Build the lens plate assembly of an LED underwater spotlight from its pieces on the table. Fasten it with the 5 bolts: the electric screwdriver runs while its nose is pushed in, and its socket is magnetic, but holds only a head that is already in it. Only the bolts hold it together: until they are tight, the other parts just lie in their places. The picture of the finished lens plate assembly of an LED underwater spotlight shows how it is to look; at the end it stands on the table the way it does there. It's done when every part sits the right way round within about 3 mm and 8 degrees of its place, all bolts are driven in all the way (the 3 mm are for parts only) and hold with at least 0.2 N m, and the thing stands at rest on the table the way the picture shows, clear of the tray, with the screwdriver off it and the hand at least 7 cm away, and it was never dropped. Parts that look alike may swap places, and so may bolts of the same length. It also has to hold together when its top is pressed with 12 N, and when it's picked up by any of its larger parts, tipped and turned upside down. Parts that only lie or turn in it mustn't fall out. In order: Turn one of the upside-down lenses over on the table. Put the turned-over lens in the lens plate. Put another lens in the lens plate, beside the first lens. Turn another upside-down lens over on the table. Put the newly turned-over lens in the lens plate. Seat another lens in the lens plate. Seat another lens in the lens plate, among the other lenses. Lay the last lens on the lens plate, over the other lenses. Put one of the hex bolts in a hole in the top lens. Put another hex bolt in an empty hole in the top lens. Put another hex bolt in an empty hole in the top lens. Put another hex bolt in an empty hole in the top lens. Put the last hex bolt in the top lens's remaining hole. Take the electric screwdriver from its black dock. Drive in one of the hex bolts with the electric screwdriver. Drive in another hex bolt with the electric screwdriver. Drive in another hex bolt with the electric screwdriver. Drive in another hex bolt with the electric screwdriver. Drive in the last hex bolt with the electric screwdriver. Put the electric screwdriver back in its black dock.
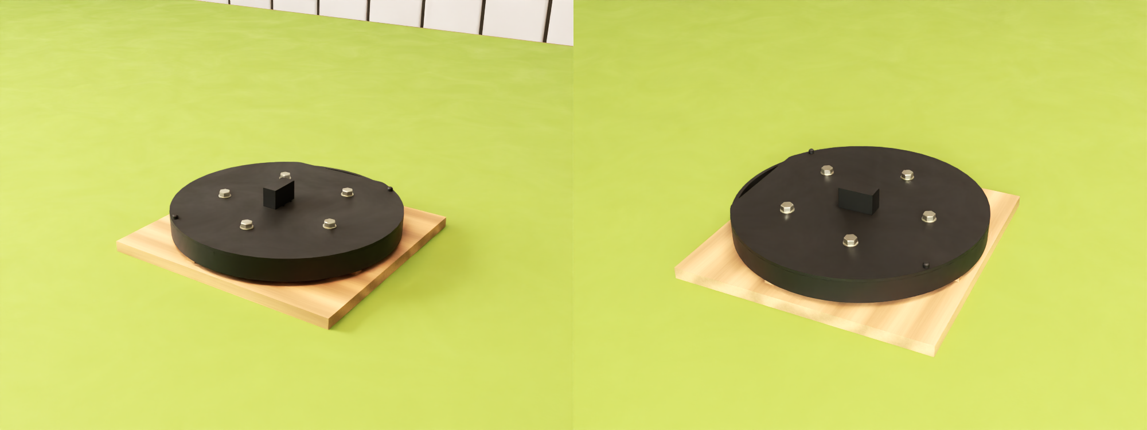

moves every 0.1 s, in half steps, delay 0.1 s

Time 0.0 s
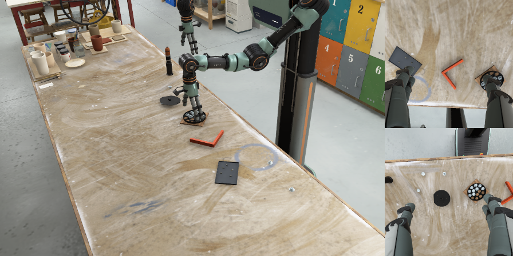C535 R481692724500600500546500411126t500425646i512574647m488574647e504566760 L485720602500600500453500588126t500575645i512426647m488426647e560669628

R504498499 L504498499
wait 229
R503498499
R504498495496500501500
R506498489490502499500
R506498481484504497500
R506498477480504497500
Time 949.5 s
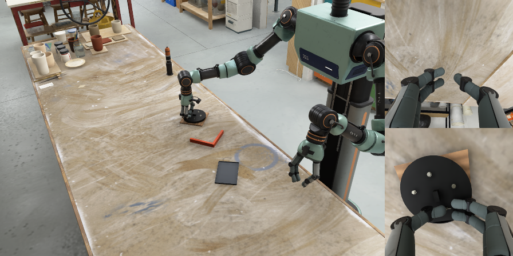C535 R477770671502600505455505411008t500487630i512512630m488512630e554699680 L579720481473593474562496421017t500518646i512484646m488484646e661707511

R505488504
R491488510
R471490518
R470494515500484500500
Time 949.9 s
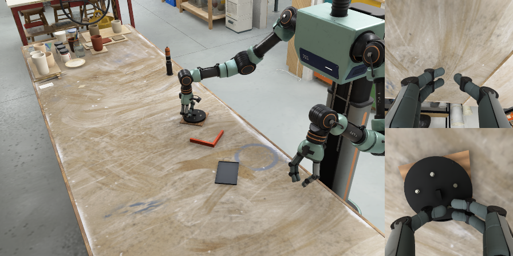C535 R477768672502600505455505411008t500487630i512512630m488512630e554699681 L579720481473593474562496421017t500518646i512484646m488484646e661707511

R482496503500460500500
R494498492500446500500
R499496491502444501500
R500496494501458503500
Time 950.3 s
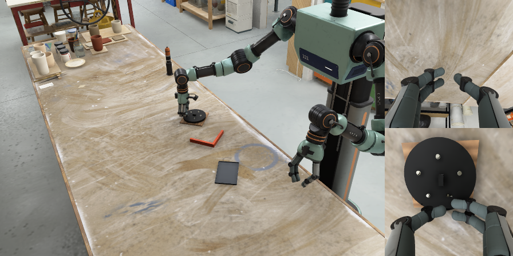C535 R472768673502600505476505403008t500487630i512512630m488512630e550696678 L578720481473593474562496421017t500518646i512484646m488484646e661707511

R501498496499480502500
hold
R502498501
hold
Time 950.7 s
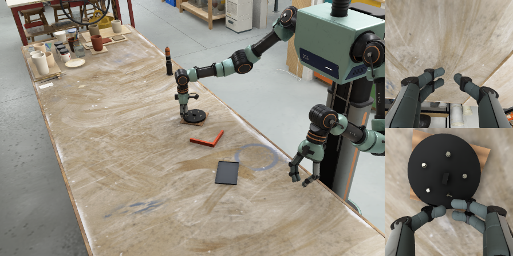C535 R472768672500600505495505400008t500487630i512512630m488512630e550696678 L579720481473593474562496421017t500518646i512484646m488484646e661707511

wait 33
R502500501500496500500
R504504501500488500500
R504506499500480500500
R504506499
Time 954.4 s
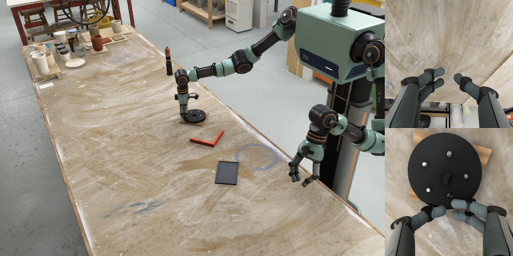C535 R472768672500600505499505400008t500487630i512512630m488512630e550696678 L579720481473593474562496421017t500518646i512484646m488484646e661707511

R503504499500494500500
R503502499
R503500499
R502500501
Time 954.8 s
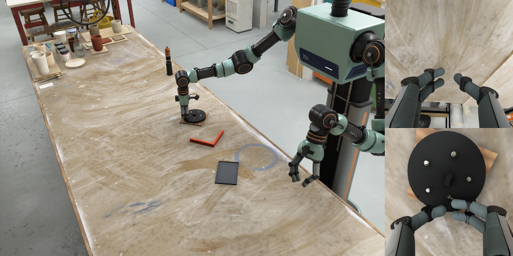C535 R472770672500600505505505400008t500487630i512512630m488512630e550696678 L579720481473593474562496421017t500518646i512484646m488484646e661707511

hold
R502500501
R502500501
R502500501
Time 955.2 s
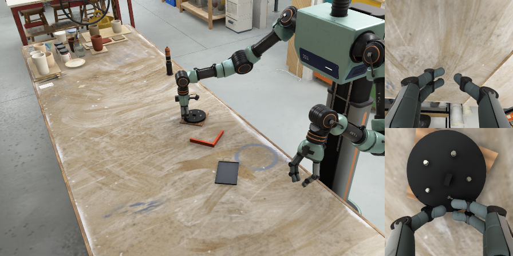C535 R472770672500600505505505400008t500487630i512512630m488512630e550696677 L579720481473593474562496421017t500518646i512484646m488484646e661707511

hold
hold
R502498501
hold
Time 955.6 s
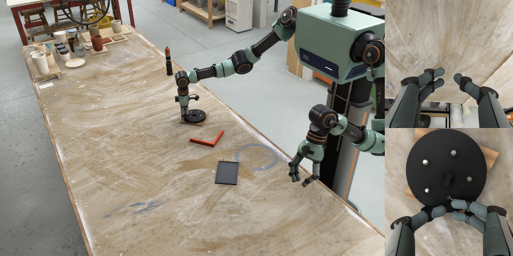C535 R472770672500600505505505400008t500487630i512512630m488512630e550696677 L579720481473593474562496421017t500518646i512484646m488484646e661707511

hold
hold
hold
hold
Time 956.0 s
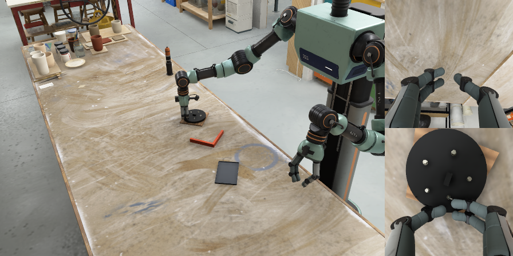C535 R472771672500600505505505400008t500487630i512512630m488512630e550696677 L579720481473593474562496421017t500518646i512484646m488484646e661707511

hold
hold
R503498499
hold
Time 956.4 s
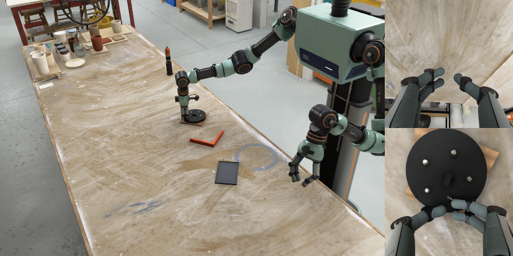C535 R472771672500600505505505400008t500487630i512512630m488512630e550696677 L579720481473593474562496421017t500518646i512484646m488484646e661707511

R501498498
hold
hold
hold
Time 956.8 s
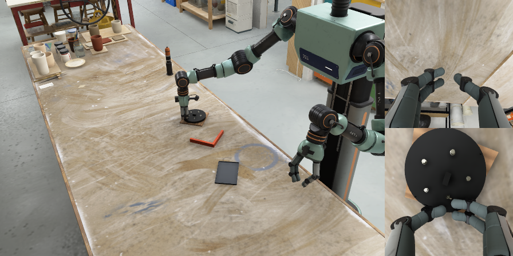C535 R472771671500600505505505400008t500487630i512512630m488512630e550696677 L579720481473593474562496421017t500518646i512484646m488484646e661707511

hold
R502496501
hold
R500494500
R501492498
R501490498
R503488499
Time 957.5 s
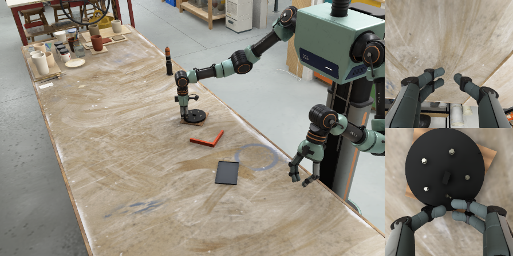C535 R472770671500600505505505400008t500487630i512512630m488512630e550696677 L579720481473593474562496421017t500518646i512484646m488484646e661707511

R504488501
R504488501
hold
hold
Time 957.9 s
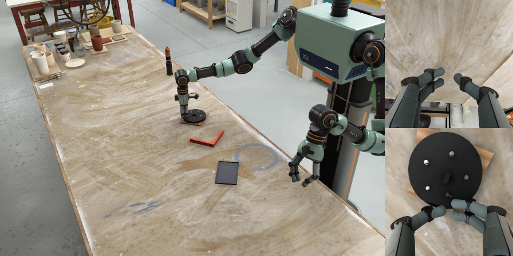C535 R472768671499600505505505400008t500487630i512512630m488512630e550696677 L579720481473593474562496421017t500518646i512484646m488484646e661707511

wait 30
R504498501
R505502504500504500500
R504506508500506500500
R504506508500506500500
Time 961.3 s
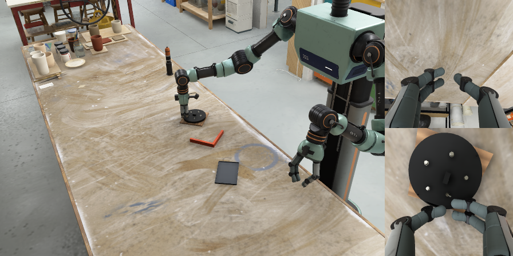C535 R472768671500600505504505400008t500487630i512512630m488512630e550696678 L579720481473593474562496421017t500518646i512484646m488484646e661707511

R503504505500504500500
R504504501
hold
R503500499
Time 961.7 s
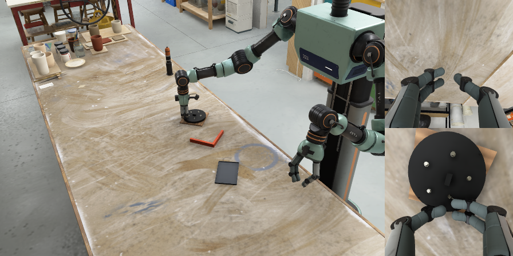C535 R472770672500600505501505400008t500487630i512512630m488512630e550696678 L579720481473593474562496421017t500518646i512484646m488484646e661707511

R502500501
R502500501
R502500501
hold
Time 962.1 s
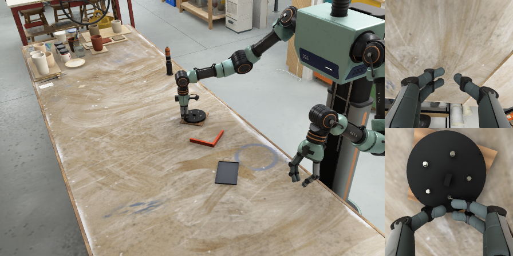C535 R472770672500600505501505400008t500487630i512512630m488512630e550696677 L579720481473593474562496421017t500518646i512484646m488484646e661707511

R502500501
hold
hold
R502498501
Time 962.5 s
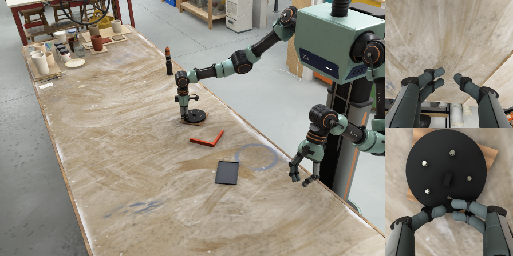C535 R472771672500600505501505400008t500487630i512512630m488512630e550696677 L579720481473593474562496421017t500518646i512484646m488484646e661707511

hold
hold
hold
hold
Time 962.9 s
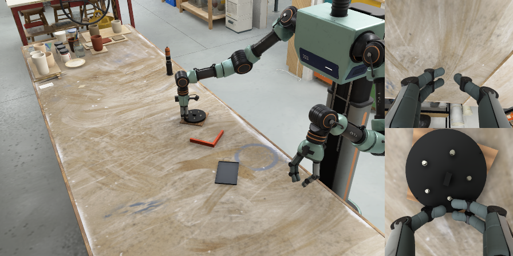C535 R472771672500600505501505400008t500487630i512512630m488512630e550696677 L579720481473593474562496421017t500518646i512484646m488484646e661707511

R501496498
hold
hold
hold
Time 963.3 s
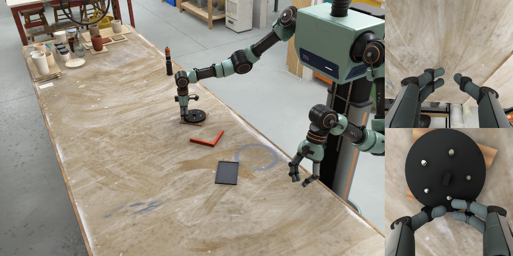C535 R472770672500600505501505400008t500487630i512512630m488512630e550696677 L579720481473593474562496421017t500518646i512484646m488484646e661707511

hold
R502498501
hold
hold
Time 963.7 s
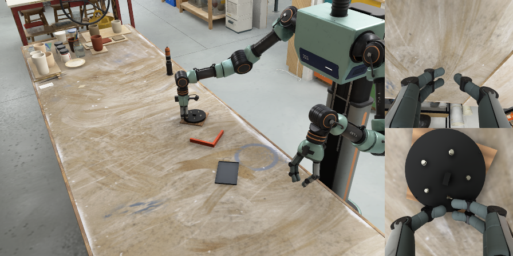C535 R472771672500600505501505400008t500487630i512512630m488512630e550696677 L579720481473593474562496421017t500518646i512484646m488484646e661707511

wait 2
R501498498
hold
R501494498
R500490500
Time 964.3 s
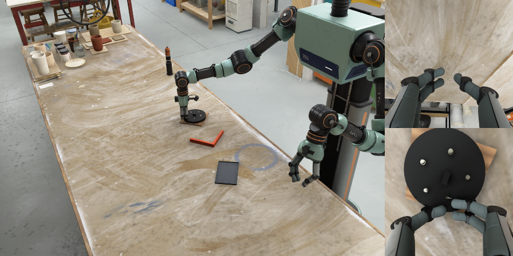C535 R472771672500600505501505400008t500487630i512512630m488512630e549696676 L579720481473593474562496421017t500518646i512484646m488484646e661707511

R500488500
R502488501
R504488501
R504490501
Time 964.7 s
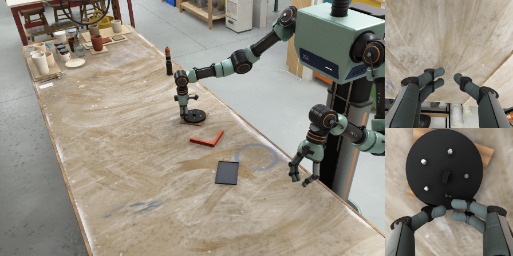C535 R472769671500600505501505400008t500487630i512512630m488512630e549696677 L579720481473593474562496421017t500518646i512484646m488484646e661707511

hold
hold
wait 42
R502496501500498500500
R502496501500486500500
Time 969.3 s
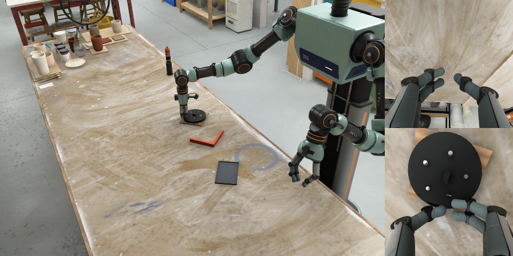C535 R472768671500600505501505400008t500487630i512512630m488512630e550696677 L579720481473593474562496421017t500518646i512484646m488484646e661707511

R504498499500476500500
R504504499499472502500
R504508499499474502500
R504506499500482500500
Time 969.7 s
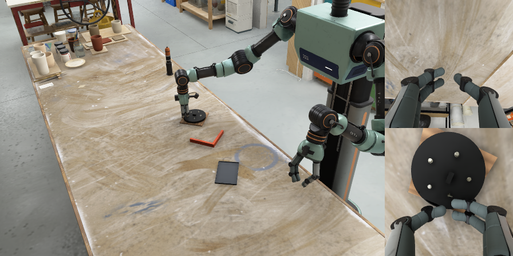C535 R472768671499600505515505401008t500487630i512512630m488512630e551696678 L579720481473593474562496421017t500518646i512484646m488484646e661707511

R503504499
R502502501
R502500501
R502500501
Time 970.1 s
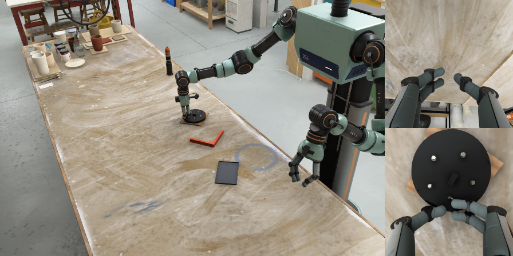C535 R472770671499600505523505403008t500487630i512512630m488512630e551697677 L579720481473593474562496421017t500518646i512484646m488484646e661707511

hold
hold
R502500501
hold
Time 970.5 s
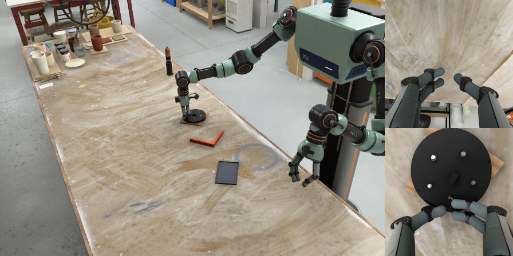C535 R472770671499600505523505403008t500487630i512512630m488512630e551697677 L579720481473593474562496421017t500518646i512484646m488484646e661707511

hold
hold
hold
hold
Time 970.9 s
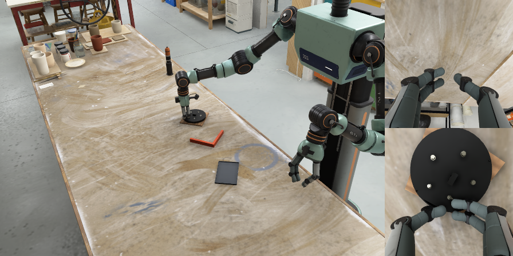C535 R472770671499600505523505403008t500487630i512512630m488512630e550696677 L579720481473593474562496421017t500518646i512484646m488484646e661707511

hold
hold
hold
R502498501
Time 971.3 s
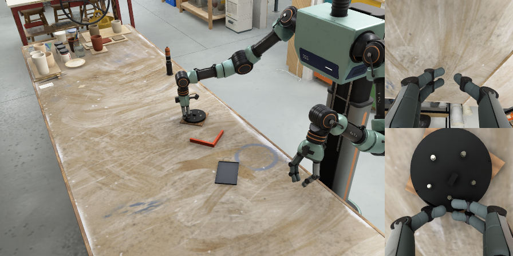C535 R472771671499600505523505403008t500487630i512512630m488512630e550697677 L579720481473593474562496421017t500518646i512484646m488484646e661707511

hold
hold
R503498499
hold
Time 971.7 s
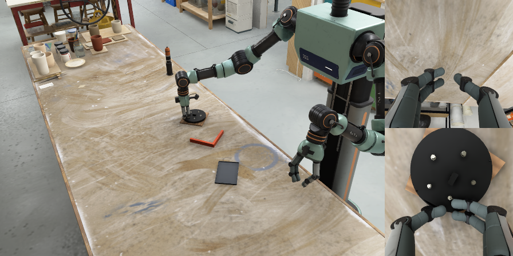C535 R472771671499600505523505403008t500487630i512512630m488512630e550696677 L579720481473593474562496421017t500518646i512484646m488484646e661707511

R501498498
hold
hold
hold
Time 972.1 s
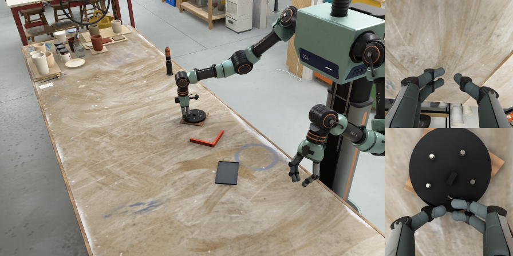C535 R472771671499600505523505403008t500487630i512512630m488512630e550696677 L579720481473593474562496421017t500518646i512484646m488484646e661707511

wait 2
R503496499
hold
R501494498
R502490501
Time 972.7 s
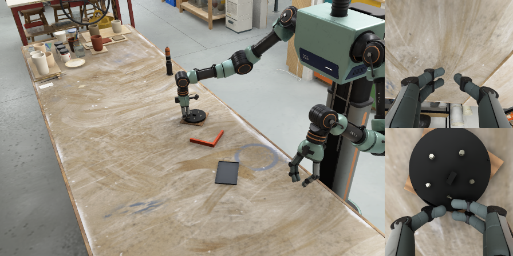C535 R472770671499600505523505403008t500487630i512512630m488512630e550696677 L579720481473593474562496421017t500518646i512484646m488484646e661707511

R502488501
R504488501
R503488499
R502490501
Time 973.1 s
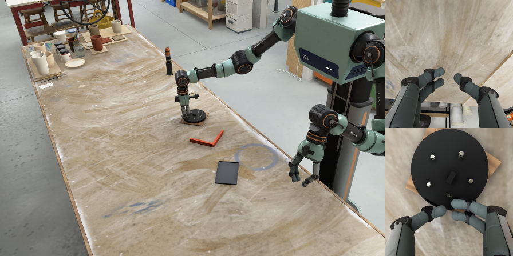C535 R472769671499600505523505403008t500487630i512512630m488512630e550696677 L579720481473593474562496421017t500518646i512484646m488484646e661707511

R502494501
hold
hold
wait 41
R504500501500504500500
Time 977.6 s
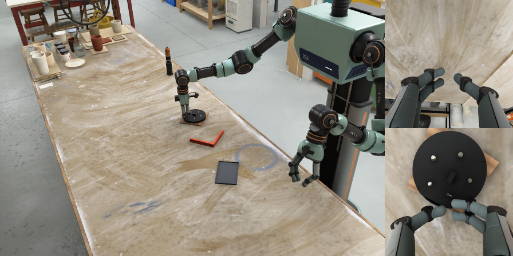C535 R472768671499600505523505403008t500487630i512512630m488512630e551696677 L579720481473593474562496421017t500518646i512484646m488484646e661707511

R505502504500510500500
R506506506500514500500
R506506508501514503500
R503504505
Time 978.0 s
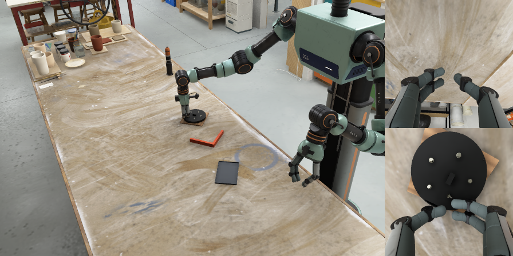C535 R472769671499600505516505401008t500487630i512512630m488512630e551697678 L579720481473593474562496421017t500518646i512484646m488484646e661707511

R499502502500502500500
hold
R502500501
R502500501
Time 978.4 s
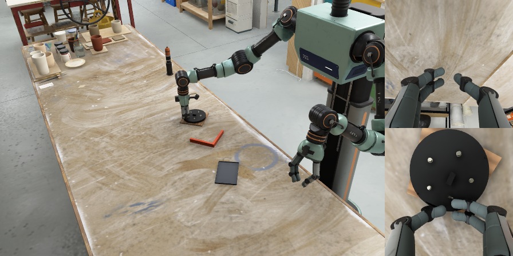C535 R472770672499600506514506401008t500487630i512512630m488512630e550696677 L579720481473593474562496421017t500518646i512484646m488484646e661707511

R502500501
hold
R503500499
hold
R502500501
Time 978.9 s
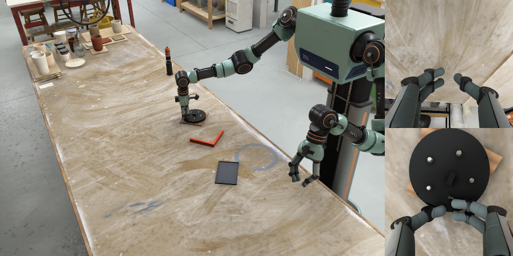C535 R472770672499600506514506401008t500487630i512512630m488512630e550696677 L579720481473593474562496421017t500518646i512484646m488484646e661707511

hold
R502498501
hold
hold
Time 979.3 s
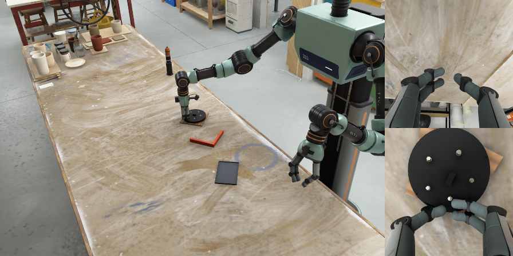C535 R472771672499600506514506401008t500487630i512512630m488512630e550696677 L579720481473593474562496421017t500518646i512484646m488484646e661707511

hold
hold
hold
hold
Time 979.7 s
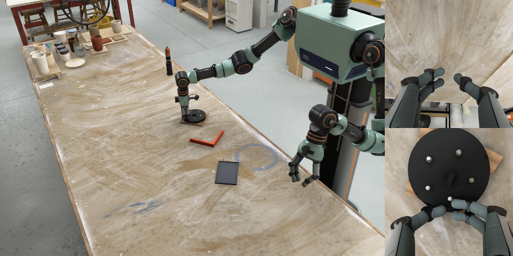C535 R472771672499600506514506401008t500487630i512512630m488512630e550696677 L579720481473593474562496421017t500518646i512484646m488484646e661707511

hold
R503496499
hold
hold
R502498501
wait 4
R501496498
R499494497
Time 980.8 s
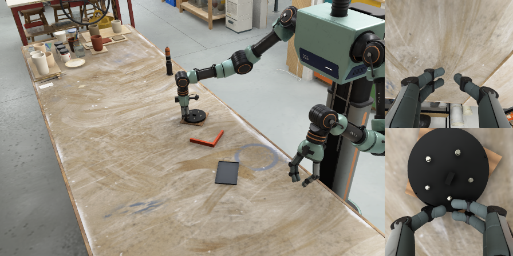C535 R472771671499600506514506401008t500487630i512512630m488512630e550696677 L579720481473593474562496421017t500518646i512484646m488484646e661707511

R499492497
R501488498
R502486501
R503486503
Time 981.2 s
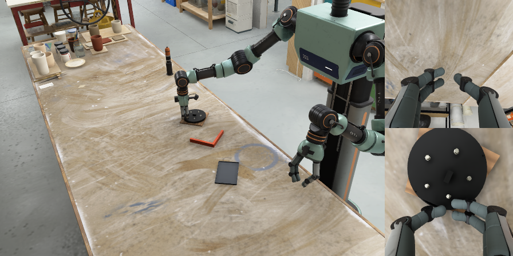C535 R471769671499600506514506401008t500487630i512512630m488512630e550696676 L579720481473593474562496421017t500518646i512484646m488484646e661707511

R503490503
hold
hold
hold
